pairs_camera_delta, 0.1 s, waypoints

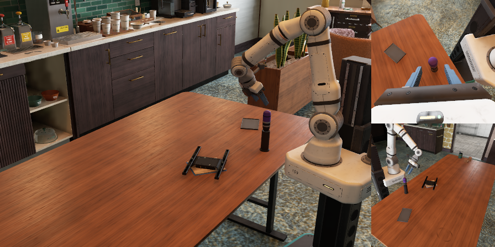R 345 -106 1966, 52 61 60, 52 33 -79, 58. Base. Camera 930, 0 -92 -39

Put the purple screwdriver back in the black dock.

done
